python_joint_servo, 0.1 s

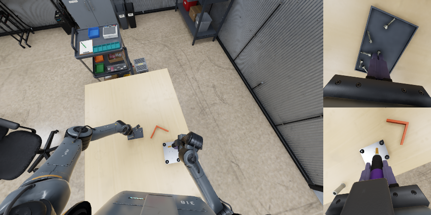R joints -19 7 -32 124 52 -105 -108, 249 -91 307, -8 28 -96, 100 1 -8, 29. L joints 41 29 -113 55 -29 -12 -128, 335 287 15, 0 0 -100, -92 -39 0, 2. Torso joints 708. Base. Camera 216 4 1055, 36 2 -93, 7 -100 0
right.servo_j([-0.334, 0.125, -0.562, 2.164, 0.909, -1.832, -1.891])
right.gripper.move(0.029)
left.servo_j([0.721, 0.505, -1.967, 0.968, -0.506, -0.210, -2.232])
left.gripper.move(0.002)
torso.move(0.708)
base.move(0.000, 0.000, 0.000)

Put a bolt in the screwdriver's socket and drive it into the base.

right.servo_j([-0.322, 0.140, -0.578, 2.180, 0.901, -1.849, -1.859])
right.gripper.move(0.000)
left.servo_j([0.748, 0.547, -1.965, 1.047, -0.523, -0.240, -2.219])
left.gripper.move(0.000)
